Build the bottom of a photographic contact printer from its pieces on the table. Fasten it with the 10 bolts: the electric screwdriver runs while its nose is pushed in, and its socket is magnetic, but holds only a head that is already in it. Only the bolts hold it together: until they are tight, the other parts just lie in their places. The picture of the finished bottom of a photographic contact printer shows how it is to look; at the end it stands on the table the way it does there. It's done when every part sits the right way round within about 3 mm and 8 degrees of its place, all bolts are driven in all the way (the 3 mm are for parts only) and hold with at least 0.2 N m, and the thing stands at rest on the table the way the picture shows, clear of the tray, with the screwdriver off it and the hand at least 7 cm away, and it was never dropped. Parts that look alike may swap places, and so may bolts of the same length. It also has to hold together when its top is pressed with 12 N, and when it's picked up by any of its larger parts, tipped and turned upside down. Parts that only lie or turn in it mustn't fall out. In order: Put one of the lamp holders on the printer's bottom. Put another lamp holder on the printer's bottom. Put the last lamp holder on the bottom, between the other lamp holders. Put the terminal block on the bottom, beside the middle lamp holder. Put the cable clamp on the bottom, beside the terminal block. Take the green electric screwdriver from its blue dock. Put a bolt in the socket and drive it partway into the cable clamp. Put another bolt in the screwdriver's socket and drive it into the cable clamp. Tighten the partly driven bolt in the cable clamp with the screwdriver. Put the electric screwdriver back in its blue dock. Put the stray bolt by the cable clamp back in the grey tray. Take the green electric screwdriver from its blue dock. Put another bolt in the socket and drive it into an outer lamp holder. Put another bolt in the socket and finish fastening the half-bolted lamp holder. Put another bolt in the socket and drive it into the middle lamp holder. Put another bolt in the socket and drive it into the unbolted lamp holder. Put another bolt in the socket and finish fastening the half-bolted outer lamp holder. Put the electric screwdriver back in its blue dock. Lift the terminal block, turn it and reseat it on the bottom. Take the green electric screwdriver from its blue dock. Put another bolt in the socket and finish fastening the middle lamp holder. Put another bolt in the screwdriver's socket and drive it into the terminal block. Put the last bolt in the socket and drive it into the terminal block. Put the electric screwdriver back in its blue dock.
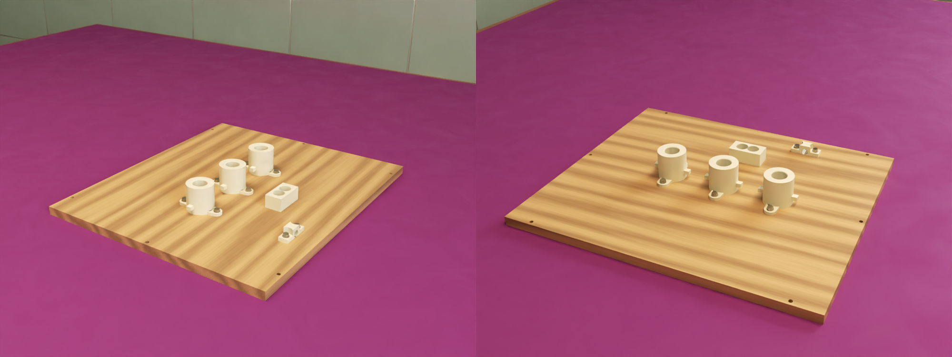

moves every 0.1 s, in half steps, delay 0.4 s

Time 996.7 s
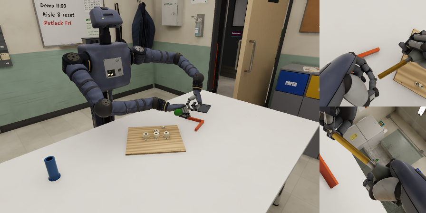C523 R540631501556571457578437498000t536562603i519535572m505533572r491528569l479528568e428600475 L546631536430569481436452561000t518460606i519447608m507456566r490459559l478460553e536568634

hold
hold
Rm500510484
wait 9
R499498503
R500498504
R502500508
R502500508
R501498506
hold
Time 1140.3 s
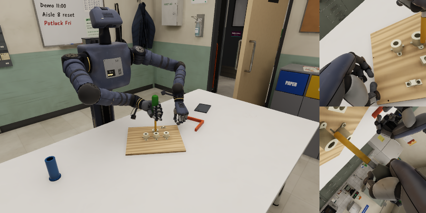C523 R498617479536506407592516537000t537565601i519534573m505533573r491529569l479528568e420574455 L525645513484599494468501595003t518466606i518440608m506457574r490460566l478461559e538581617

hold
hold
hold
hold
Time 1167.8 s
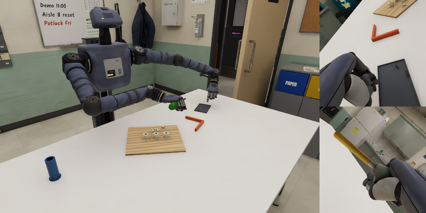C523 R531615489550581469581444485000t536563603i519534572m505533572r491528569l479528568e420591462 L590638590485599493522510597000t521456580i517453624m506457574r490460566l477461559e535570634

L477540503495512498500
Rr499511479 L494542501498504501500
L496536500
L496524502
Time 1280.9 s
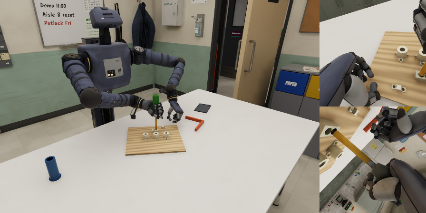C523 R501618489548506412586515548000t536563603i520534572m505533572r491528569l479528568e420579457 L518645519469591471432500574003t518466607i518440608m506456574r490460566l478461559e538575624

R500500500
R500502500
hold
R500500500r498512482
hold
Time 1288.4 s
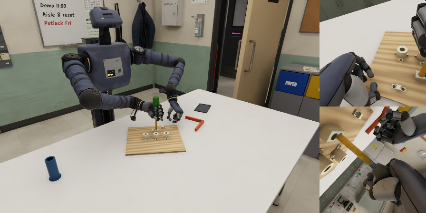C523 R501621489548508412586515548000t536563603i520534572m505533572r491528569l479528568e420581457 L518645519469591471432500574003t518466607i518440608m506456574r490460566l478461559e538575624

hold
R498504501
hold
Rr498512481
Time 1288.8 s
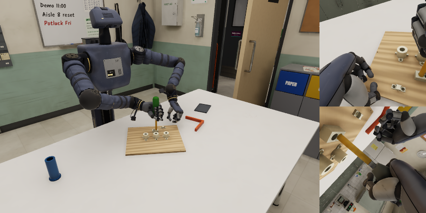C523 R501622489548508412586515548000t536563603i520534572m505533572r491528569l479528568e420581457 L517645519469591471432500574003t518466607i518440608m506456574r490460566l478461559e538575624

hold
hold
R498502501
R498500501
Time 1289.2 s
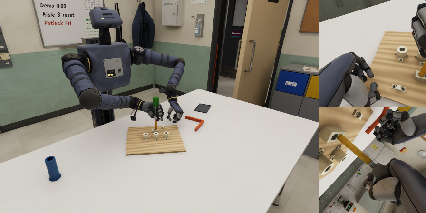C523 R501622489548508412586515548000t536563603i520534572m505533572r491528569l479528568e420581457 L517645519469591471432500574003t518466607i518440608m506456574r490460566l478461559e538575624

R498498501
Rr499512481l500512480
Ri501510485
hold
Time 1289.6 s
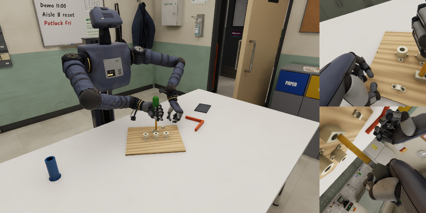C523 R501621489548508412586515548000t536563603i520534572m505533572r491528569l479528568e420581457 L518645519469591471432500574003t518466607i518440608m506456574r490460566l478461559e538575624

Rl499511480
R500502500
hold
hold
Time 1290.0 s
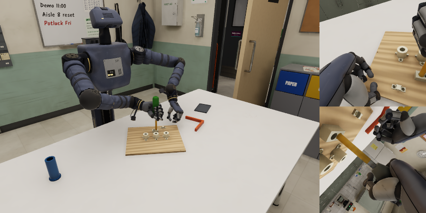C523 R501621489547507412586515548000t536563603i519534572m505533572r491528569l479528568e420581457 L518645519469591471432500574003t518466607i518440608m506456574r490460566l478461559e538575624

hold
Ri502510485
hold
hold
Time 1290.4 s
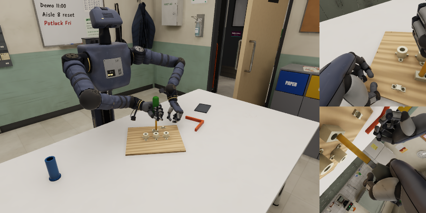C523 R501621489547508412586515548000t536563603i519534572m505533572r491528569l479528568e420581457 L518645519469591471432500574003t518466607i518440608m506456574r490460566l478461559e538575624

hold
hold
hold
hold
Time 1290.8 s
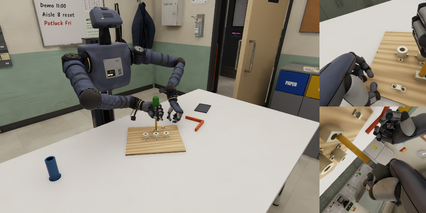C523 R501621489547508412586515548000t536563603i519535572m505533572r491528569l479528568e420581457 L518645519469591471432500574003t518466607i518440608m506456574r490460566l478461559e538575624

Rl499511480
R498502501
R498506501
R499510498
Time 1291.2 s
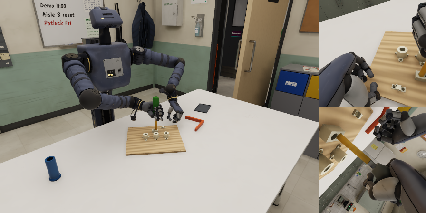C523 R501621489547508412586515548000t536563603i519535572m505533572r491528569l479528568e420581457 L518645519469591471432500574003t518466607i518440608m506456574r490460566l478461559e538575624

hold
hold
R497506499r498512482
hold
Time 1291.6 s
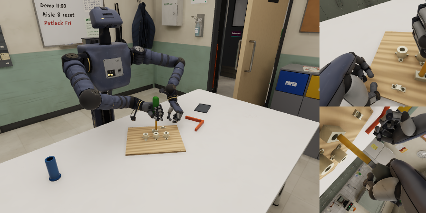C523 R501622489547508412586515548000t536563603i519535572m505533572r491528569l479528568e420581457 L518645519469591471432500574003t518466607i518440608m506456574r490460566l478461559e538575624

R498506501
Ri502509484r499512482
hold
hold
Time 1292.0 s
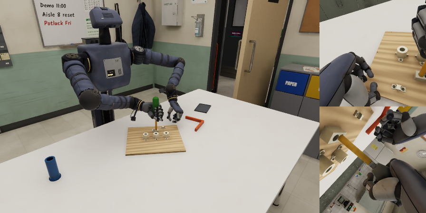C523 R501622489548508412586515548000t536563603i519535572m505533572r491528569l479528568e419581457 L518645519469591471432500574003t518466607i518440608m506456574r490460566l478461559e538575624

hold
R500504500
hold
hold
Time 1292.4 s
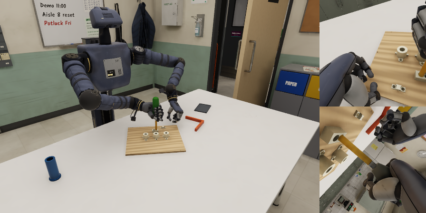C523 R501622489547508412586515548000t536563603i520534572m505533572r491528569l479528568e419582457 L517645519469591471432500574003t518466607i518440608m506456574r490460566l478461559e538575624

R500506500
hold
hold
hold
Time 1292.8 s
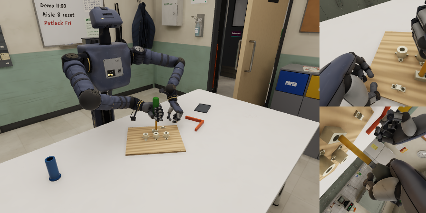C523 R501622489548508412586515548000t536563603i520534572m505533572r491528569l479528568e419582457 L517645519469591471432500574003t518466607i518440608m506456574r490460566l478461559e538575624

R498506501
hold
hold
hold
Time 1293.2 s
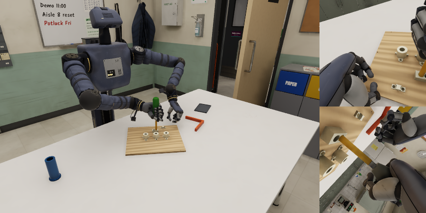C523 R501622489548508412586515548000t536563603i520534572m505533572r491528569l479528568e420582457 L517645519469591471432500574003t518466607i518440608m506456574r490460566l478461559e538575624

R500506500
R499508498
hold
hold
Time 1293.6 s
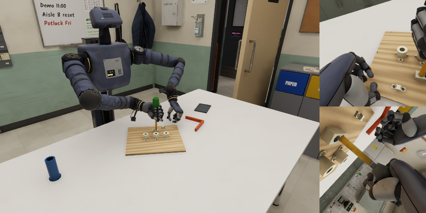C523 R501623489548508412586515548000t536563603i520534572m505533572r491528569l479528568e419582457 L517645519469591471432500574003t518466607i518440608m506456574r490460566l478461559e538575624

hold
hold
hold
hold
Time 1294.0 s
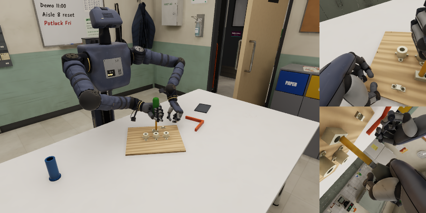C523 R501623489548508412586515548000t536563603i520534572m505533572r491528569l479528568e419582457 L517645519469591471432500574003t518466607i518440608m506456574r490460566l478461559e538575624

hold
Rl500511479
hold
hold
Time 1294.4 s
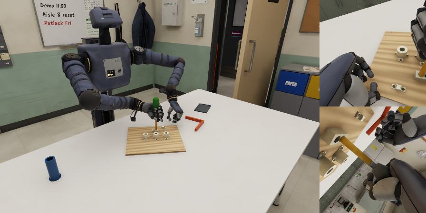C523 R501623489548508413586515549000t536563603i520534572m505533572r491528568l479528568e419582457 L517645519469591471432500574003t518466607i518440608m506456574r490460566l478461559e538575624

hold
Rl499511479
Rr498513484
hold
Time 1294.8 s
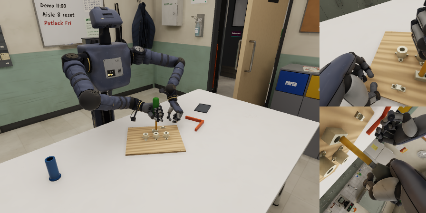C523 R501623489548508413586515548000t536563603i520534572m505533572r491528568l479528568e419582457 L517645519469591471432500574003t518466607i518440608m506456574r490460566l478461559e538575624

hold
hold
Rr499513484
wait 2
R498504501
R498500501
R499500503497498499500m500509484
R502500504498490501500i501510485
R503500505498484501500r498513485
R502500504
R499498503
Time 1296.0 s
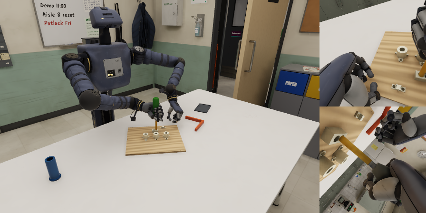C523 R501622489548508412586515548000t536563603i520534572m505533572r492528568l479528568e419582457 L518645519469591471432500574003t518466607i518440608m506456574r490460566l478461559e538575624

R498496501
R500496500i502509484
R500494500
R499492498500502500500r499512483
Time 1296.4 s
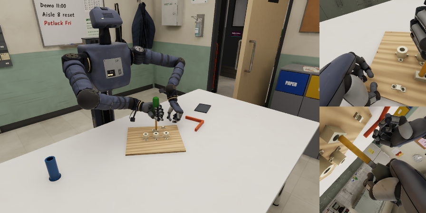C523 R502622490554508416583515554000t536563603i519535573m505533572r491529570l479528568e418580455 L517645519469591471432500574003t518466607i518440608m506456574r490460566l478461559e538575624

R499490498
R500490500l499511478
R500494500
R498494501
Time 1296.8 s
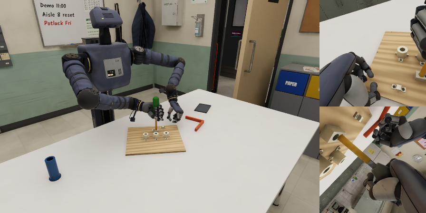C523 R502622490554507416583515554000t536563603i520535572m506533572r491529570l479528568e418580455 L518645519469591471432500574003t518466607i518440608m506456574r490460566l478461559e538575624

R498496501
hold
hold
Rr498512482
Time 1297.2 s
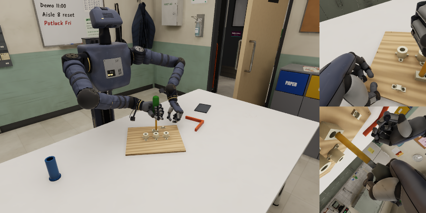C523 R502620490553507416583515553000t536563603i520535572m506533572r491529569l479528568e418580455 L518645519469591471432500574003t518466607i518440608m506456574r490460566l478461559e538575624

hold
hold
hold
hold
Rr499512482
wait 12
Rr498511482
hold
hold
hold
hold
hold
hold
Rl500511479
Rr499512481
hold
hold
Rr498512482
Rm499509483
Rl499511479
hold
hold
Rr498513484
hold
hold
hold
Rm500509484r499513484
hold
Rr499513485
Rr498513485
hold
hold
hold
hold
hold
hold
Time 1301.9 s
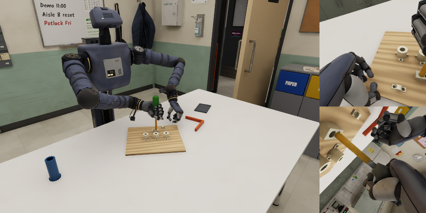C523 R502620490553507416583515553000t536563603i520535572m505533572r491528569l479528568e418579455 L518645519469591471432500574003t518466607i518440608m506456574r490460566l478461559e538575624

hold
hold
Rr498513485
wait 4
Rr499512484 Lt500501500i500499500
R500492500 L498492496502502499500
R500484500m500510484e503482496 L498482492503504496500
R497470499 L498468483503508494500t500504500i500496500
R495456498 L498452474505512493500t500503500i500499500
R489450488501504502500 L495432464506518490500t499508500i499492499
R483446471501510502500 L491416457508522489500t499505501i499496500
R474454450502516499500e476468479 L491418457510522488500t499507500i499492500
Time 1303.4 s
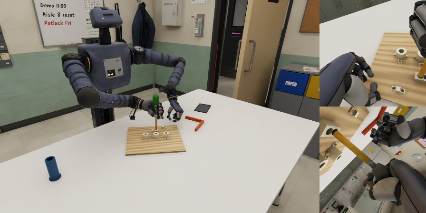C523 R502618490553507416583515554000t536563603i520535572m506533572r491529569l479528568e418578455 L517643517470591473434500575005t518467607i518439608m506456574r490460566l478461559e538574623

R465466433502524499500 L494428463508520489500t500504500i500497500e515458454
R457478417501530502500 L497446472506514490500t499505500i499494500
R450482404501536502500r498512483e449488479 L499460480503510494500t499503500
R441488404502538499500 L497476490e502488486
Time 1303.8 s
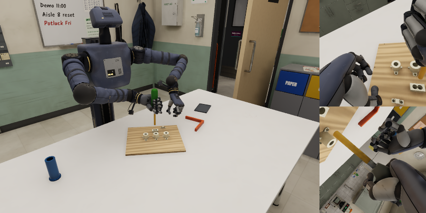C523 R499608485549507413585516550000t536563603i520535572m506533572r491529569l479528568e416573452 L517628510473595481445501583016t517475607i517432608m506456575r490460566l478461559e541568616

R432492413502538499500e451494483 L498490496
R423496421501538502500
R414490425500540500500e443490487 L500498500500500500500
R402494434500540500500r499512483 Le500506500
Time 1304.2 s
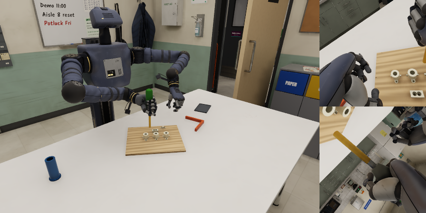C523 R488603466528507404594516529000t536563603i520535572m506533572r491529569l479528568e407569447 L516617505478597488453500588024t516480607i516426608m506456575r490460566l478461559e544561608

R399490440500538500500e438496489
R399492444503538501500
R404488446502538499500
R400492451500538500500e440494497
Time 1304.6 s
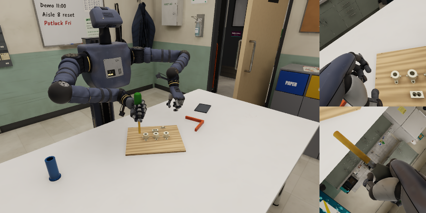C523 R470602449501507400599515502000t536563603i520535572m506533572r491529569l479528568e395568444 L516617504477597488453500588024t516480607i516425608m506456575r490460566l478461559e544560608

R396490455500538500500
R406492467500532500500 L500498500
R425496481502526499500l499511479e442518510
R436496490502520499500r498512482e432556522
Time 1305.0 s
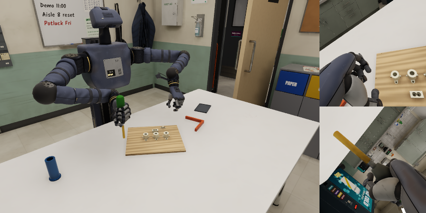C523 R448601437474507404596515475000t536563603i520535572m506533572r491529569l479528568e381567442 L516618505478597488453500588024t516480607i516425608m506456575r490460566l478461559e544560608

R437496492502518499500e423578533
R428496492500520500500e419580544
R422492493500520500500e423564547
R416492494500522500500e424548549
